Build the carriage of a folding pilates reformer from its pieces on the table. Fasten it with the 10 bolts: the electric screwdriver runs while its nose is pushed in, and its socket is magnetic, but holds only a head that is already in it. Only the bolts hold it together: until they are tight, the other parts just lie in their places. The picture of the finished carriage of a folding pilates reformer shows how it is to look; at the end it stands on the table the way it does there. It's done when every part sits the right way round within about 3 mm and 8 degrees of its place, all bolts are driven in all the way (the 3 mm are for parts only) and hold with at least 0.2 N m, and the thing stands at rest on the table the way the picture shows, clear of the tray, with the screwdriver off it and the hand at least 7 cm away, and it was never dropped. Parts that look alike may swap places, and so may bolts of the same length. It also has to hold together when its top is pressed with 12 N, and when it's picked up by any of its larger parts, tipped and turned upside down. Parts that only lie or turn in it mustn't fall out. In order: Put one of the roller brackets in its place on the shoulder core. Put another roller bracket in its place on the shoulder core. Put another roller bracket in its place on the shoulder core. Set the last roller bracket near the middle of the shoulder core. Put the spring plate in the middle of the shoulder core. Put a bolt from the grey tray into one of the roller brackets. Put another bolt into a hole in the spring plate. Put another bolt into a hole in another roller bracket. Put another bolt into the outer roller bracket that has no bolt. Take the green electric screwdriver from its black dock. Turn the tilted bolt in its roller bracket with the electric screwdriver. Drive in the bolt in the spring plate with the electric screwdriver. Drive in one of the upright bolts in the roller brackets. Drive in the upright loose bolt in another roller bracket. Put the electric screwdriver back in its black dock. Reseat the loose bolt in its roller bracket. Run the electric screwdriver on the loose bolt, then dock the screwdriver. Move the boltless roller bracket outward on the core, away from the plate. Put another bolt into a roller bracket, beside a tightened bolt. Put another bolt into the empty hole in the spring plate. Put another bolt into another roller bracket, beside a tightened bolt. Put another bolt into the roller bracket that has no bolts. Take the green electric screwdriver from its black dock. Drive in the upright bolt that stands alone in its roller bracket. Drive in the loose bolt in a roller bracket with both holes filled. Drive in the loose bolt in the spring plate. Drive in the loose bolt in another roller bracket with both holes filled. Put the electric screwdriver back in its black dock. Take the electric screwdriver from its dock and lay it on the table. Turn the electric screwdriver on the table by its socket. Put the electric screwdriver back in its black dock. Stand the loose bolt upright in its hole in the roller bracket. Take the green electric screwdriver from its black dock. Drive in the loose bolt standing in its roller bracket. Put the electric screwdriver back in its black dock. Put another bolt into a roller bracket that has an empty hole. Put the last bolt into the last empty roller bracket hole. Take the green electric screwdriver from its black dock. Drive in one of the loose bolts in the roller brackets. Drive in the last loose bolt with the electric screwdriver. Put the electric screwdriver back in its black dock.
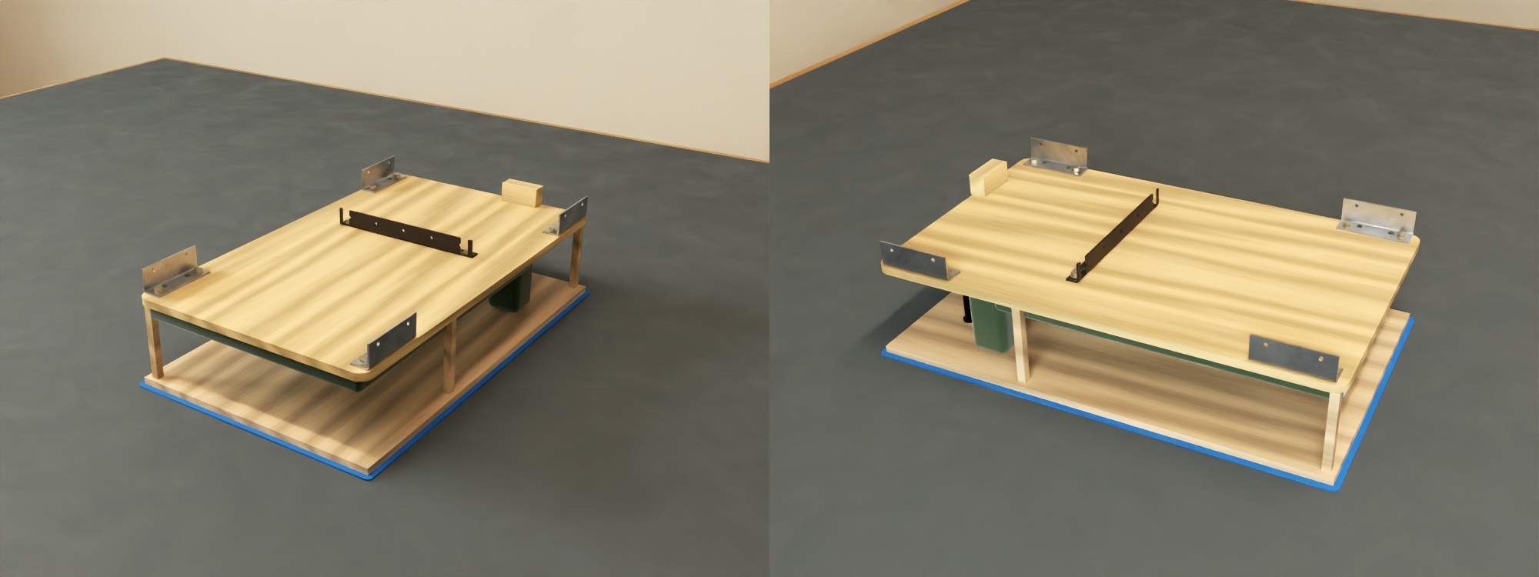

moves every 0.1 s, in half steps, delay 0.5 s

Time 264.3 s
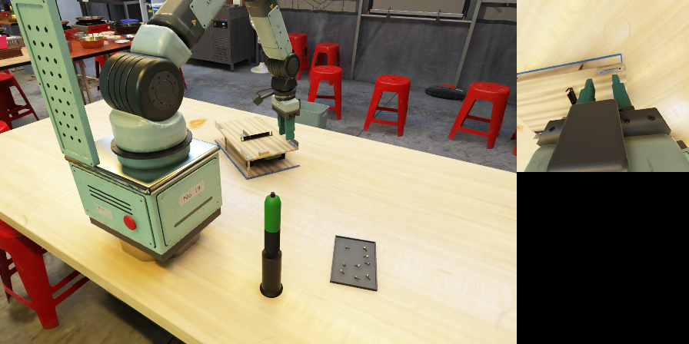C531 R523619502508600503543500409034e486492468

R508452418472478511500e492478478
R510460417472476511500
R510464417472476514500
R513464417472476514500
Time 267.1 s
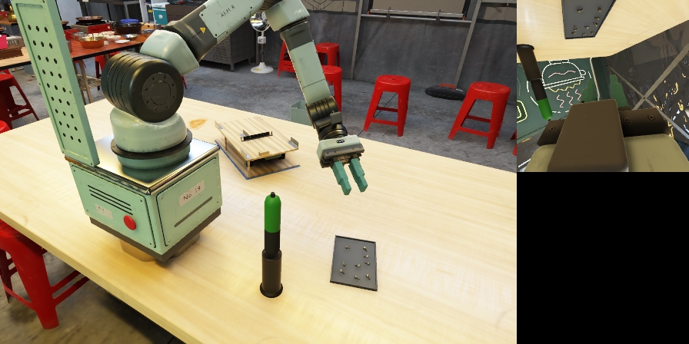C531 R555611400524542413597496524027e507517467

R503534497
R500520497
R502510499
hold
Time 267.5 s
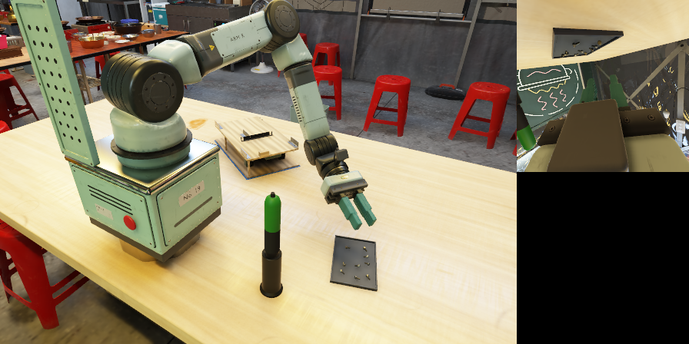C531 R560629394533536413593500536027e510538471

hold
hold
hold
hold
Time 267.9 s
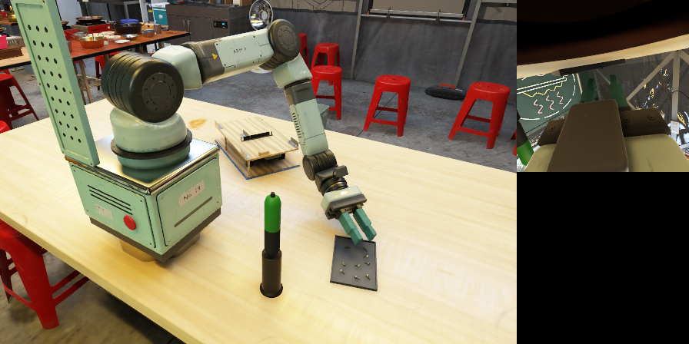C531 R561635394535535413593500537027e511543471

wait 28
R500500500500500500484
R500502500
R502506499
R504512499
R504514499
R503514500
R501510502
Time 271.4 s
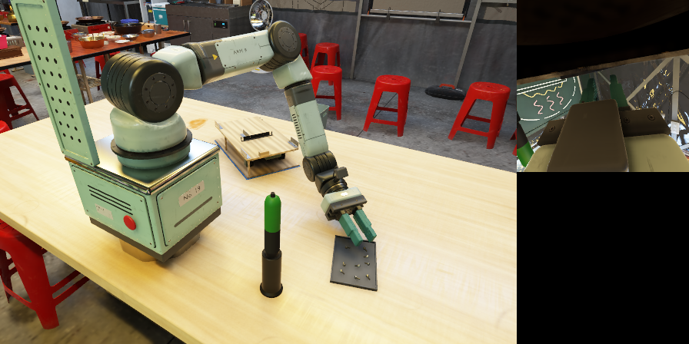C531 R561635394535535413593500537018e511544471

R500508500
hold
hold
R500500500500500500489
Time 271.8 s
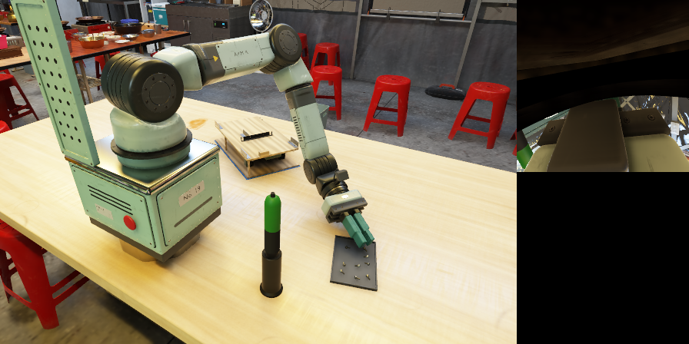C531 R562638393535535413593500537011e512546470

hold
hold
hold
hold
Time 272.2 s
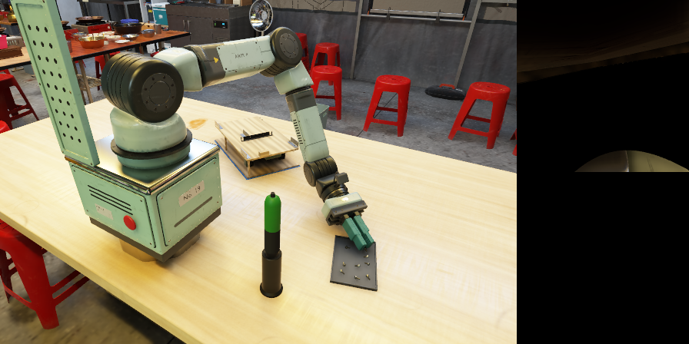C531 R562639393535535413593500537011e512547470

hold
hold
hold
hold
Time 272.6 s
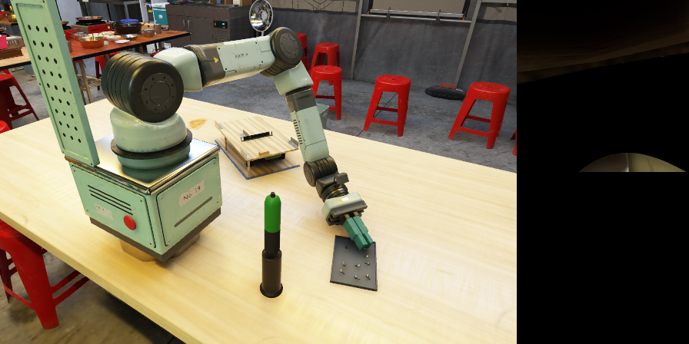C531 R562639393535535413593500537006e512547470

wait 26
R502494499
R500486500
R498474501
R492464507503502500500
R486452515505504503500
R477444525508506506500
R469440540511508506500
R464442553515508508500
R457444564519508510500
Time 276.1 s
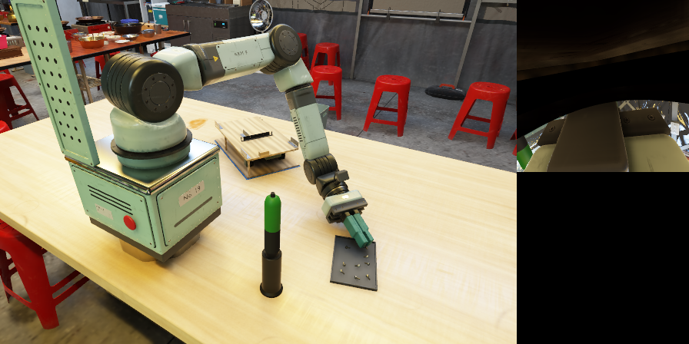C531 R562636393535535413593500537006e511542471

R454448572522510510500
R451450580523510511500
R450456583525508513500
R451462590526506512500
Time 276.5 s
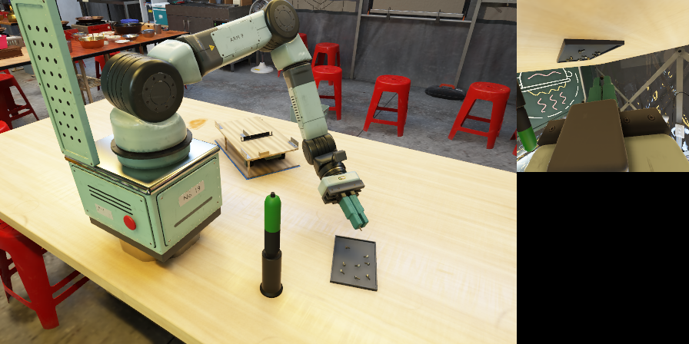C531 R556624400530543415594501533006e507523470

R449472590527506513500
R446476590529504512500
R444480591529502512500
R444480594529502512500
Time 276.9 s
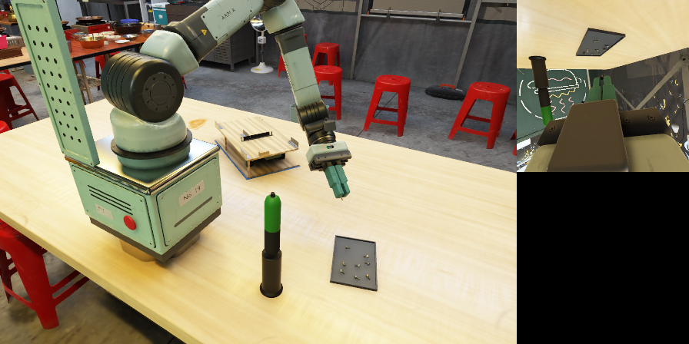C531 R546613415521558421596504528006e501502464

R444484597530500513500
R445492596530500511500
R443500595530498511500
R438502594530498511500
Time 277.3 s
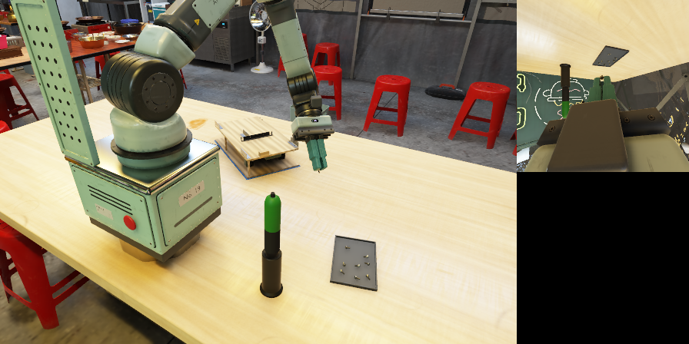C531 R535607434514574434596506527006e494489457

R440504592532496509500
R443506595532496509500
R441508597532496509500
R440510595531496508500
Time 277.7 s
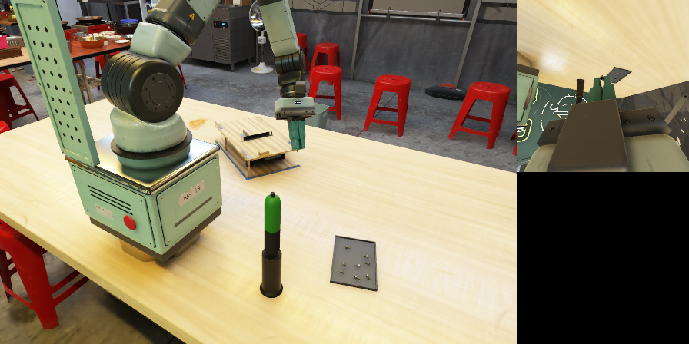C531 R523604454507587451596508528006e489482454

R440518592532494506500
R443526590529494506500
R448534583528494505500
R453538573525494505500
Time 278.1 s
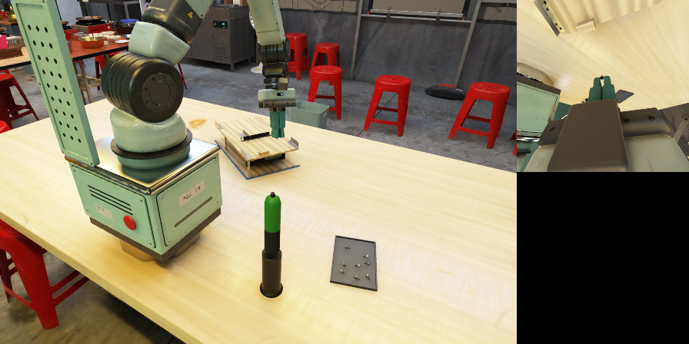C531 R511605473502596471594508533006e486480453

R458540561522496504500
R466542543518498503500
R476540527511498501500
R485534516506498500500
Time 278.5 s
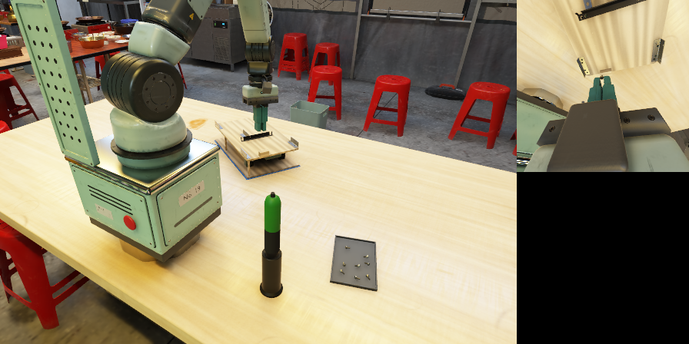C531 R499609492499600492592505538006e485482456

R494524508
R500516503503500500500
R500510500
hold
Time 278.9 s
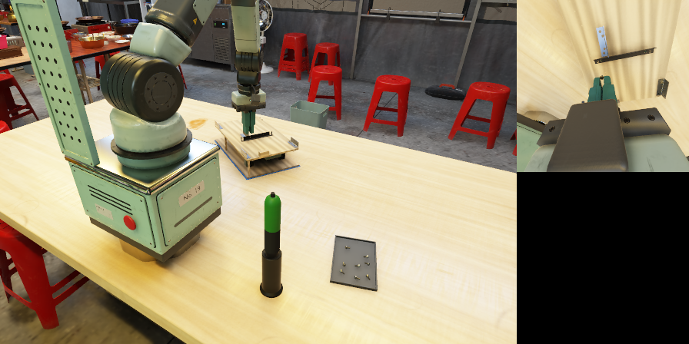C531 R490618503496600506591501541006e486488463

hold
hold
hold
hold
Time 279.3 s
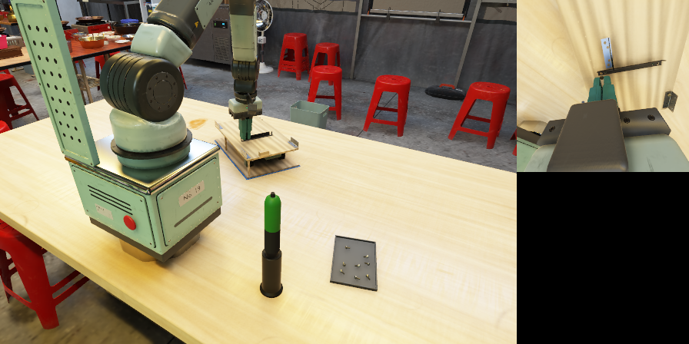C531 R489623505496600508591500542006e486490465

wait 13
R500504500
R500508500
R498510501
R498510501
R500510500
R502508499
R502508499
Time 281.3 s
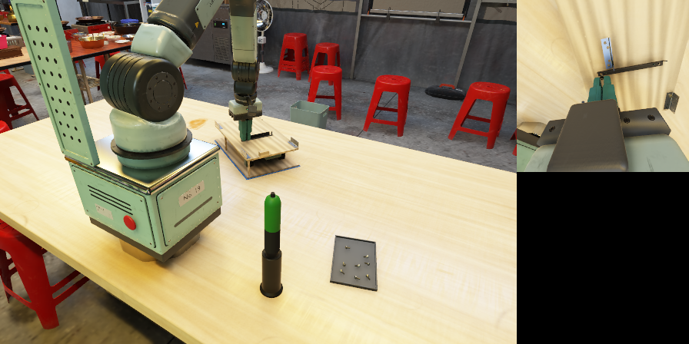C531 R489623505496600508591500542006e486491466

hold
R500506497
hold
R502504496
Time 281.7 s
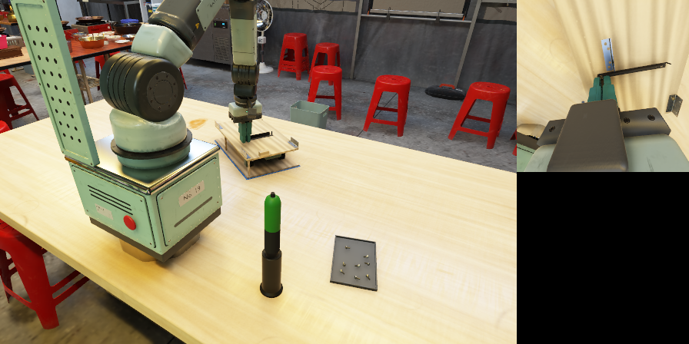C531 R489625505496600508591500542006e487492466

hold
hold
hold
hold
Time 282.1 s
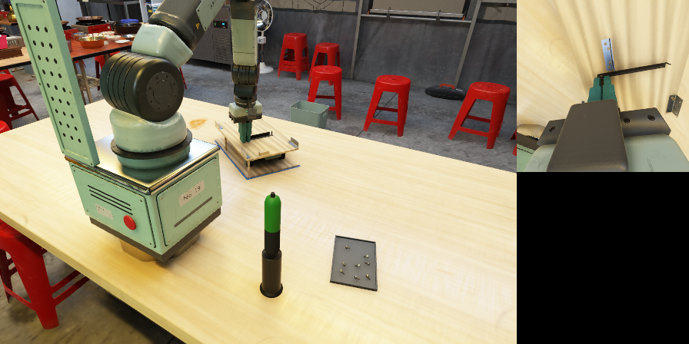C531 R489625505496600509591500542006e487492466

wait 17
R502504499
R501504502
hold
R500504503
hold
R497504503
R497504500
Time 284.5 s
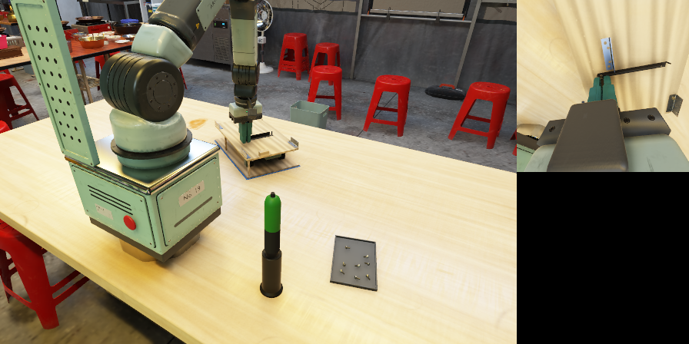C531 R489625505496600508591500542006e487492466

R496502498
R497502497
R499504496
R502504496
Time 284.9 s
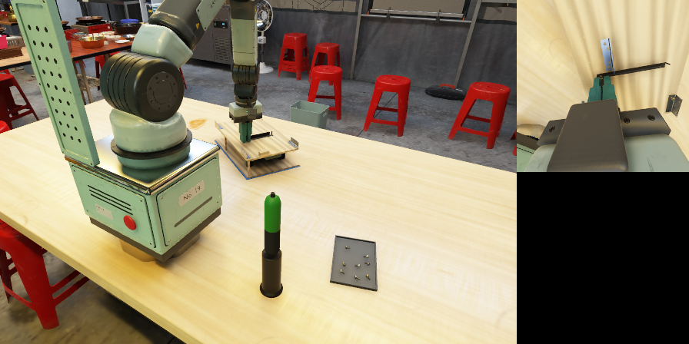C531 R489625505496600508591500542006e487492466

hold
R503500500
R503500500
R503502500
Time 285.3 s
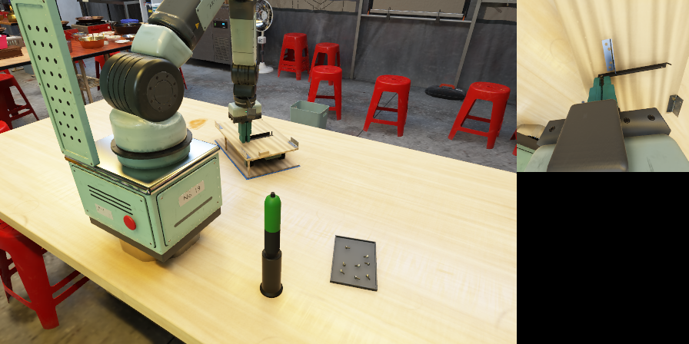C531 R488625505496600509591500542006e486492467

R502504499
R502504499
R502504499
hold
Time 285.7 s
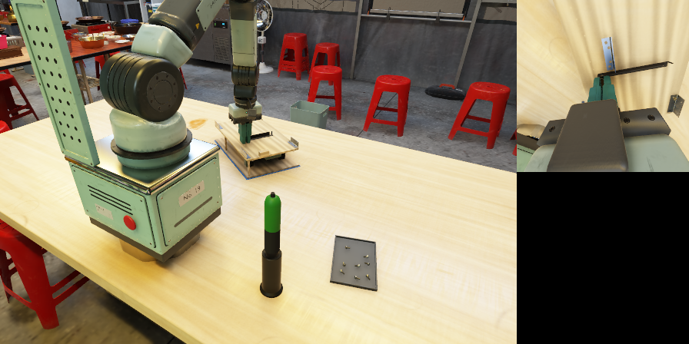C531 R489625504496600508591500542006e487492467

hold
hold
hold
hold
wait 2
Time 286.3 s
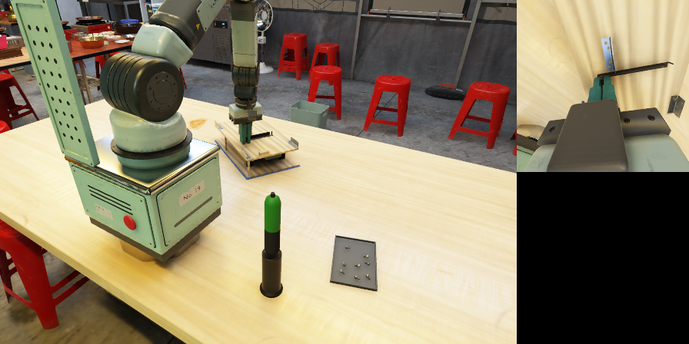C531 R489626504496600509591500542006e487493467

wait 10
R498504501
R496504501
R497504500
hold
R500502500
R498504501
hold
hold
hold
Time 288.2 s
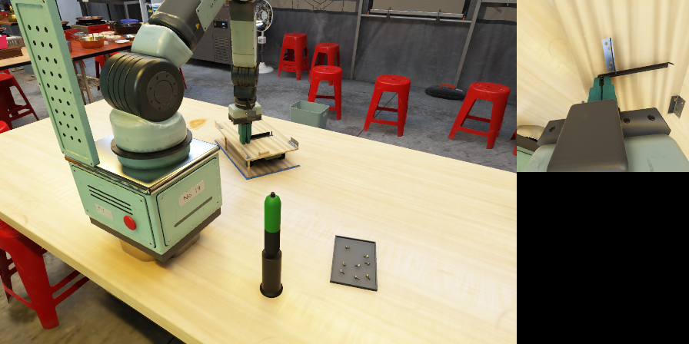C531 R489626505496600508591500542006e486493467

hold
hold
hold
hold
hold
hold
R498502501
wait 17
R499502498500500500514
R499502498500500500506
hold
hold
R500500500500500500504
R500498500
R502494499500500500522
R502488499
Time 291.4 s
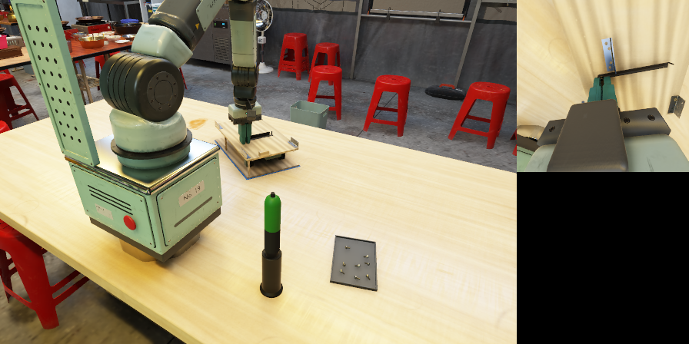C531 R488626504496600508591500542012e486493467

R500480497
R500478497
R502478496
R502486496
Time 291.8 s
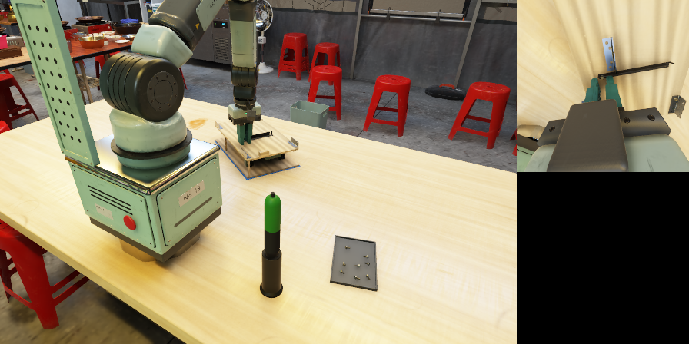C531 R488626504496600508591500542029e486492467

hold
R500498500
hold
hold
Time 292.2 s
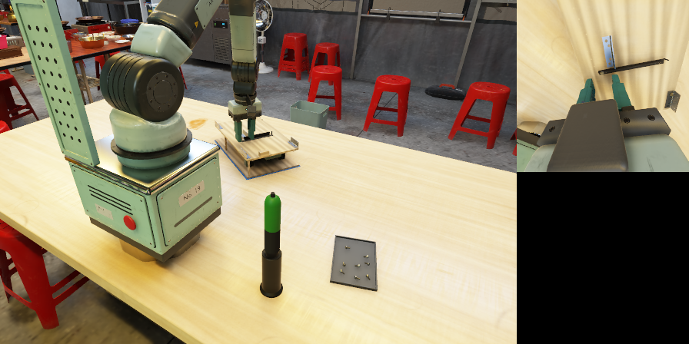C531 R489621504496600508591500542034e486489464

hold
hold
hold
hold
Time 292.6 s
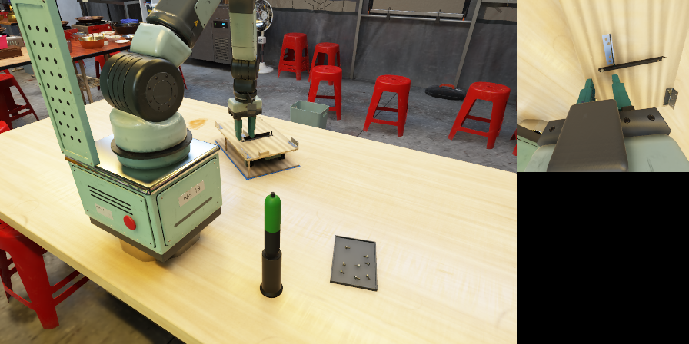C531 R489621503496600508591500542034e486488463

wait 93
R500498500
R502494499
R505486493497500500493
R508474482493500498500
R514464467489500499500
R522454449485502498500
R530450431479502497500e497464454
R535450416475502495500
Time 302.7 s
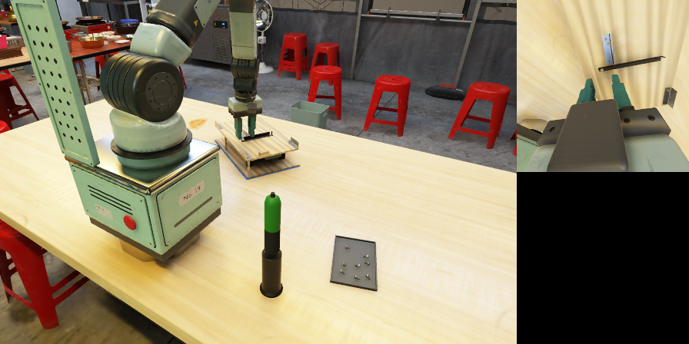C531 R489619503496600508591500542031e486488462

R538458406472502495500
R536466405471502494500
R539468402468502494500
R541468404468502494500
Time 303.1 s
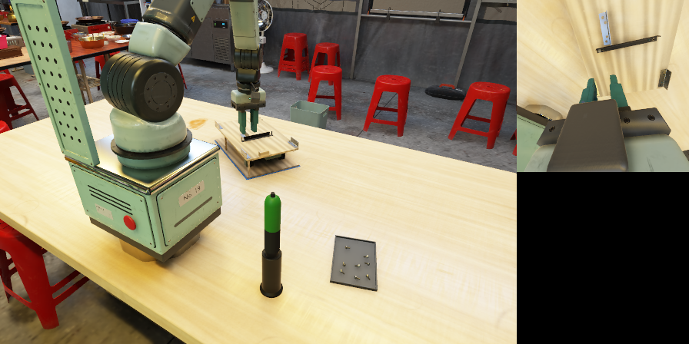C531 R493610493498600497591503541027e484481455

R540470406469500492500
R539472405471500491500
R536474405471500491500
R536476402470500489500
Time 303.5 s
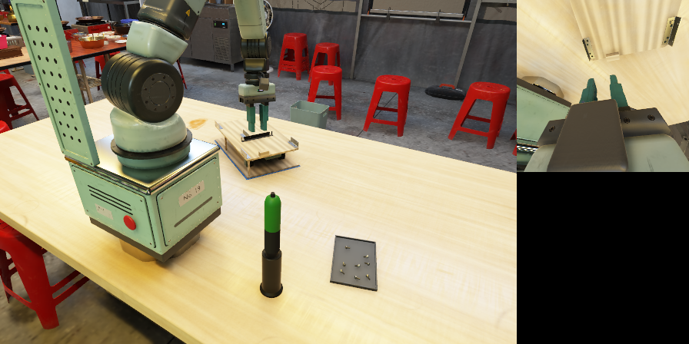C531 R502602473502597477592507538027e482475448

R538478398470498489500
R540480396470496489500
R542482397470494487500
R542484399470494487500
